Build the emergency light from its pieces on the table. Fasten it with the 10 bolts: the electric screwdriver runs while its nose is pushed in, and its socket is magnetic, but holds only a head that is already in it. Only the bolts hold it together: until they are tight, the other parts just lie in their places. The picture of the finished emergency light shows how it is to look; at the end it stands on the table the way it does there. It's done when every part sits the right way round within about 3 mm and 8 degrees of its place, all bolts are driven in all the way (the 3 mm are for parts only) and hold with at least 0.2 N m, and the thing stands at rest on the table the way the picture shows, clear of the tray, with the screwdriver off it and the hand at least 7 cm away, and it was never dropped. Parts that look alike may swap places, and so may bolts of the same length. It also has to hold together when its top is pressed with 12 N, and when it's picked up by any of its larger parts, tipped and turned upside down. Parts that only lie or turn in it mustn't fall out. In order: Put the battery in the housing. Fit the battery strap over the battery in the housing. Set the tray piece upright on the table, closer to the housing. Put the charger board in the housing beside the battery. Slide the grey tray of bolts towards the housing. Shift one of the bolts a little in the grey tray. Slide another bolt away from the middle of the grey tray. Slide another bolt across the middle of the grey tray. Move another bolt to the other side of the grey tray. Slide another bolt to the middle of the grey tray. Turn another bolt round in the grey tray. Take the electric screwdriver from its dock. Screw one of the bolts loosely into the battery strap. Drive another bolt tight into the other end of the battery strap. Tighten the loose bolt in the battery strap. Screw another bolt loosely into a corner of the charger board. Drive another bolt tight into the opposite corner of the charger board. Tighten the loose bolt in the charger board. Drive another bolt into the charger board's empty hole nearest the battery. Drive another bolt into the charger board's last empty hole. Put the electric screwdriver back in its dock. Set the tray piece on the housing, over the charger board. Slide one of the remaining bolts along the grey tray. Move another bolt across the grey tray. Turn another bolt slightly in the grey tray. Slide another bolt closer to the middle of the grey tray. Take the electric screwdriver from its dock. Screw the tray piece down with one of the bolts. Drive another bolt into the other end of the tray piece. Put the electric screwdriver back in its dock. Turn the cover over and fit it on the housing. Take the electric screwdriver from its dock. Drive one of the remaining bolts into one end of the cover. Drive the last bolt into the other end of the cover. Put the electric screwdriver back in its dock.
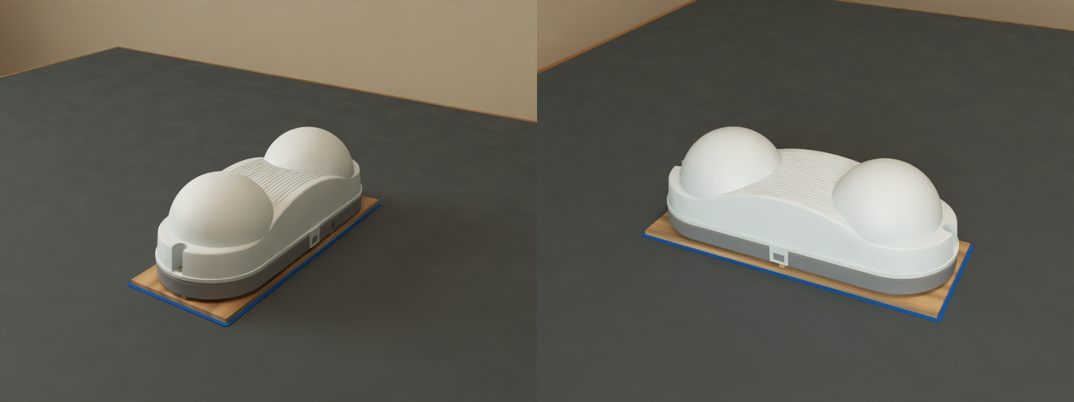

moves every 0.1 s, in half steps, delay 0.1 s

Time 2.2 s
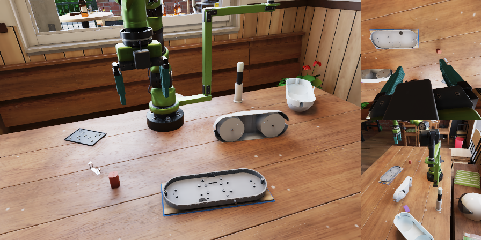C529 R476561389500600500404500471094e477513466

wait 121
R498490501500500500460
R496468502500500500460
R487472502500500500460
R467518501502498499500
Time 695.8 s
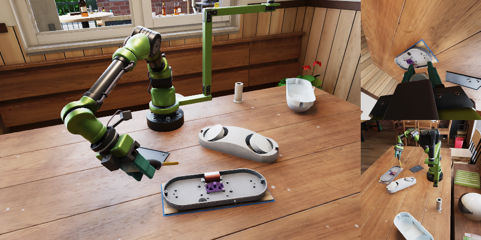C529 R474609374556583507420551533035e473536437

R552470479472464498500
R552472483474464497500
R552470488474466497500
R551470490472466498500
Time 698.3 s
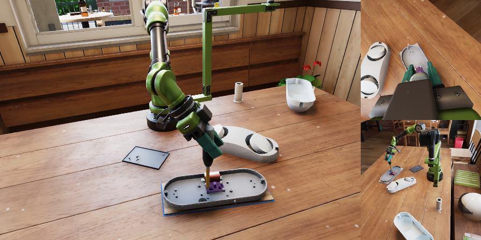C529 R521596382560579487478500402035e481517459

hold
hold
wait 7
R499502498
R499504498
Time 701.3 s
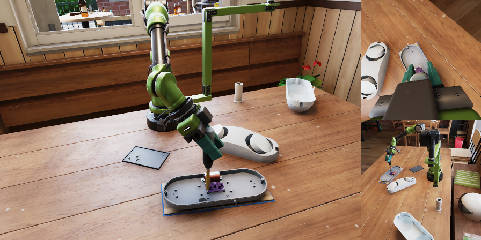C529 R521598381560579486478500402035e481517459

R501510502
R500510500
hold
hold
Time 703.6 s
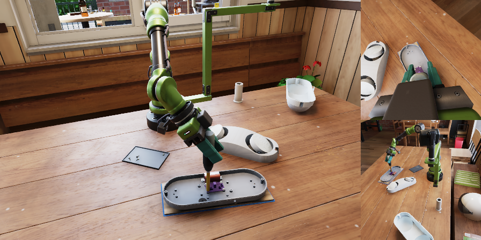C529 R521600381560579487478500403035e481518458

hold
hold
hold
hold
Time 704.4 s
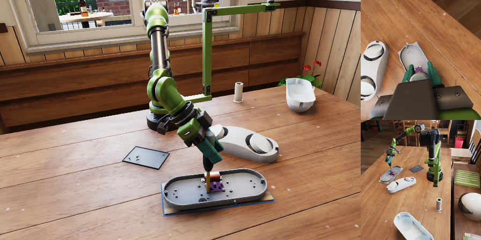C529 R521601381560579487478500403035e481518457

hold
hold
R500510500
hold
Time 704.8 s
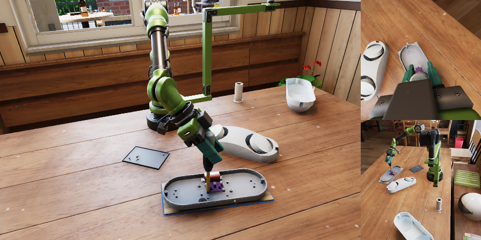C529 R521601381560579487478500403035e481518457

hold
hold
hold
R500510500
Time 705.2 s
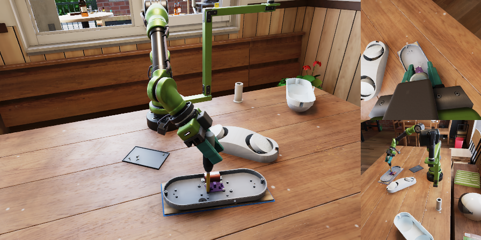C529 R521601381560579487478500403035e481518457

hold
hold
hold
R500510500
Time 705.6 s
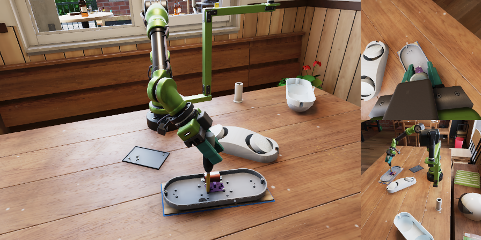C529 R521601381560579487478500403035e481518457

hold
hold
hold
hold
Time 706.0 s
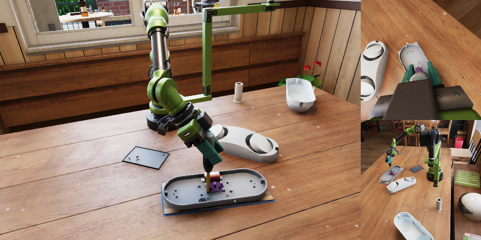C529 R521601381560579487478500403035e481518457

hold
hold
hold
R500508500
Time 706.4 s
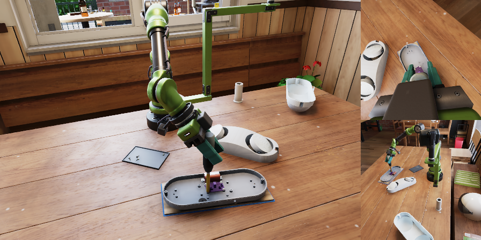C529 R521601381560579487478500402035e481518457

hold
hold
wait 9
R501500502498494501500
R499492503498490501500
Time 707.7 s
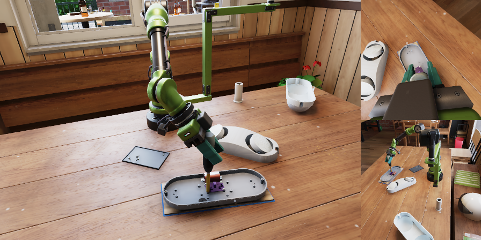C529 R521601381560579487478500403035e481518457

R499490503500494500500
R498488501
R500488500
hold
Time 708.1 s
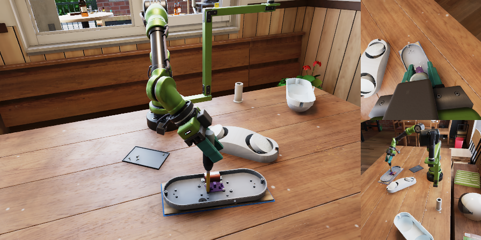C529 R521599382560579489482500402035e481518457

hold
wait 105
R500498500
R502478504
R508454512500498500500
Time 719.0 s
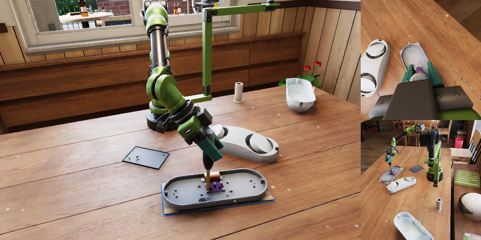C529 R521599382560579489482500402035e481518457

R523448533499494503500
R540454558498488505500
R551464575500480509500
R557476583499474512500
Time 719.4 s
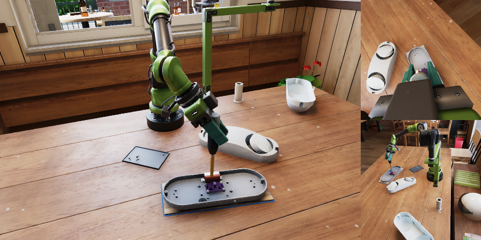C529 R526589389559580491487499401035e482514466

R560484589499470512500
R558488590499468512500
R558490590499466512500
R556490591501464511500
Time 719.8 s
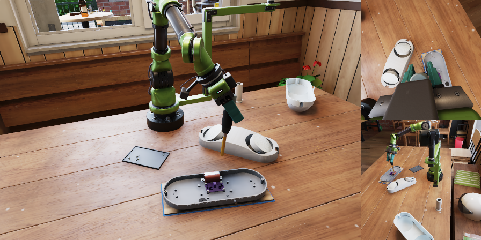C529 R537585406553585501505498400035e484510476

R554490591502464508500
R554490591502466508500
R554490591502464508500
R553490594504464507500
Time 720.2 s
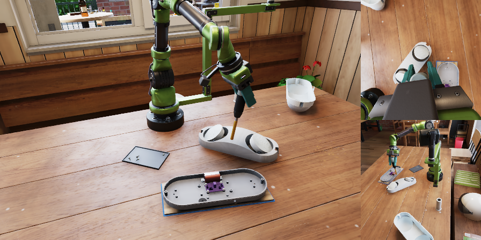C529 R551583429543589516535499406035e485509482

R550488596504462507500
R545486596504462504500
R540484599506462504500
R535484601506462504500
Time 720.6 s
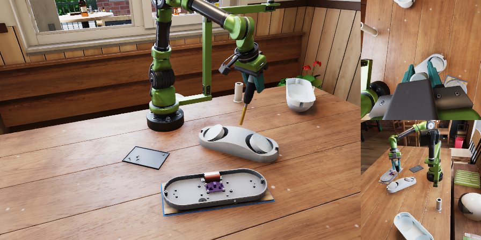C529 R562581450532590529560504420035e487509484

R528484602508460503500
R522484603510460502500
R515484602511460499500
R510482600513460498500
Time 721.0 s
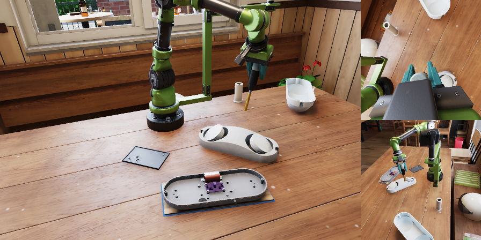C529 R568578473519589542581510442035e490509485

R504482598513462498500
R501482597513462498500
R501480596513462496500
R500480594515464495500
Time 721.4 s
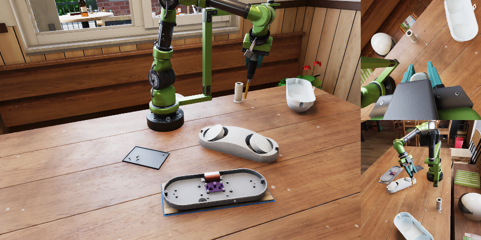C529 R569574495506584554595513470035e493510485

R501480591517464494500e521504503
R500480589517464494500
R500482585519466493500
R501482582521466492500
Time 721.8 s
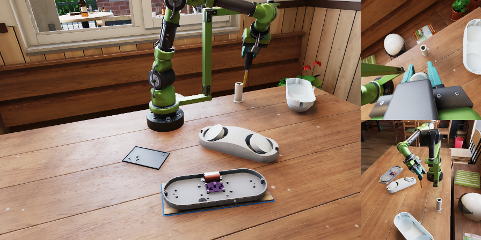C529 R569570516493577564600510500035e497511485

R501486582519468493500
R502494581517474494500
R504512576515482495500
R502530568509488496500
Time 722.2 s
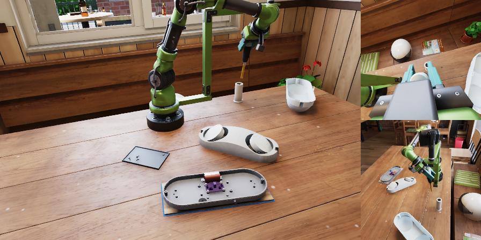C529 R569567534480568571597503524035e505513484

R502546548
R500556527
R498558514497500499500
R495552513492500497500
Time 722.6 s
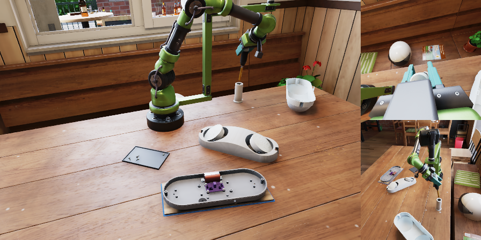C529 R570577545477565572595500530035e511516484

R495548516485500496500
R495548516481502494500
R495550516484502495500
R496550515487500495500
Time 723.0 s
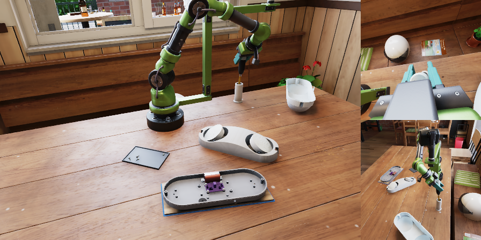C529 R568588549479572566595500530035e513517486

R496546511489500496500
R497538508492500497500
R499522503495500498500e508506498
R500506500
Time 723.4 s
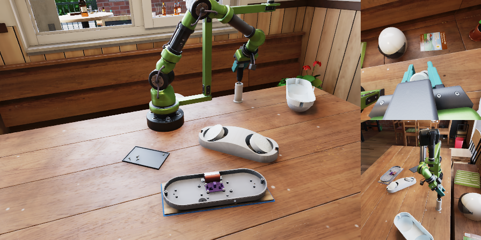C529 R568598552481578560595500530035e516518488

hold
hold
hold
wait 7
R500502500
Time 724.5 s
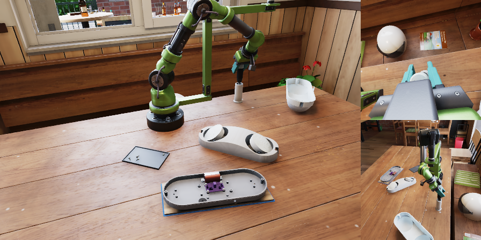C529 R568599552482579559595500530035e516518488

R500512500
R500516500
R500514500
R502510499
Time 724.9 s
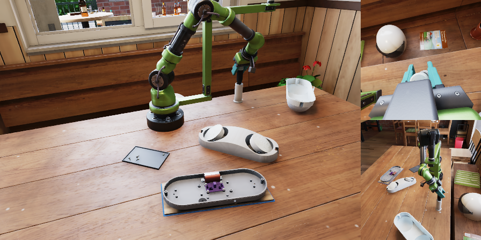C529 R568602552482579559595500530035e517519487

R502508499
R500504500
hold
hold
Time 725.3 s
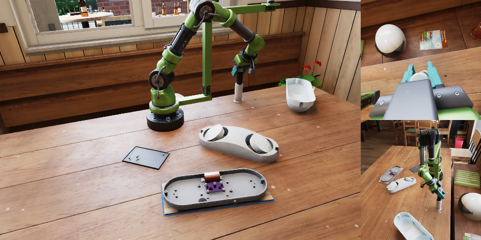C529 R568604552482579559595500530035e519520487

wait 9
R500500500498500501520
hold
hold
hold
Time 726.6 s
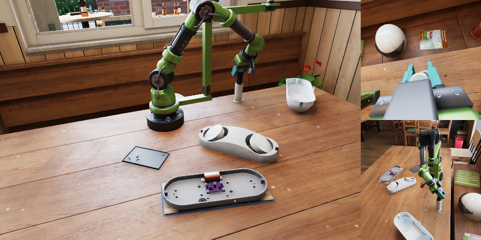C529 R568604552482579559595500530035e519520487

hold
hold
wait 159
R503492492
R507472479
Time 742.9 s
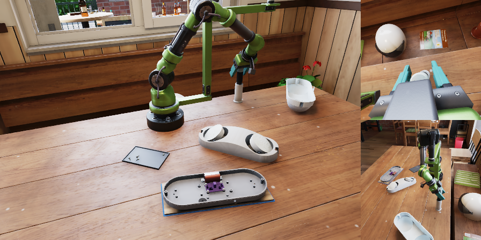C529 R568604552481579558595500530055e519520487

R512452465500500500537
R514438453
R515440437499504503500
R511458419495512512500
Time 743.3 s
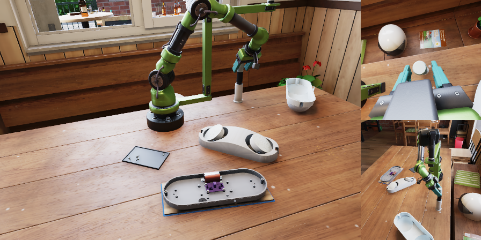C529 R570594545482579558595500530058e514517486

R507480405488520521500
R504498400484530530500
R501514399479538535500
R498522401476540537500
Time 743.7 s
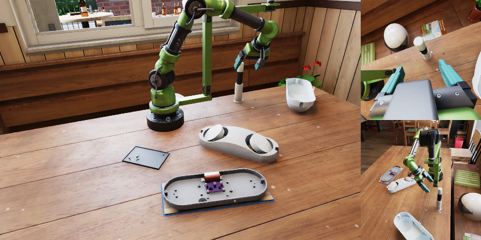C529 R572588525479581555598516514092e511517482

R496526402476540537500
R498528401477542534500
R499528403474542533500
R499526403473540531500
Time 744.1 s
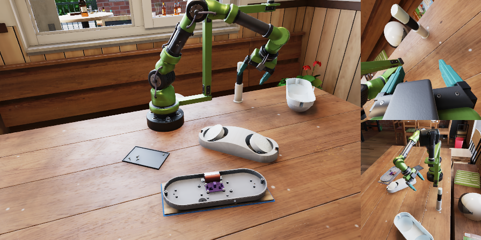C529 R572593506473583549591539483092e514519478

R499526403472540529500
R498528401472542529500
R498528401471542528500
R498526401470542526500
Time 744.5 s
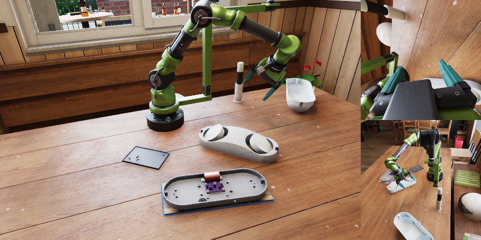C529 R571600481467585540565552444092e519524473

R498526401470542526500e530530485
R499526400468544525500
R500526402467542523500
R499528403468542520500
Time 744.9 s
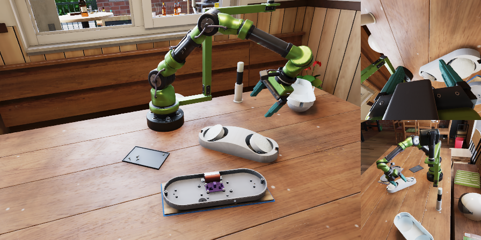C529 R571605459462587532531545416092e525530469

R496532406470540520500
R494534416472536516500
R490536431477528512500
R487540446484518508500
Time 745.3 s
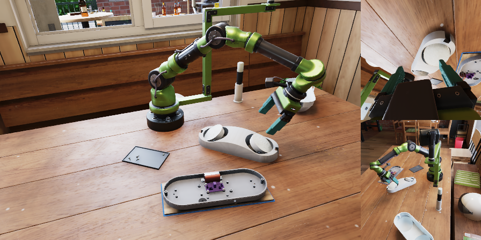C529 R570611440457587525500528404092e531540463

R483542466491510504500
R482538487496504502500
R487528500
R495514503499500498500
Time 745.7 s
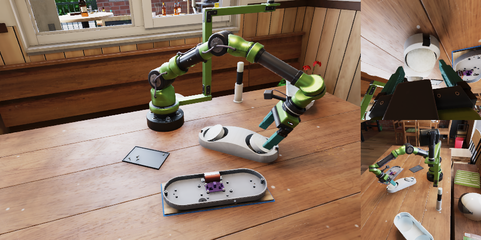C529 R567621430455587522486518402092e533545460

hold
hold
hold
hold
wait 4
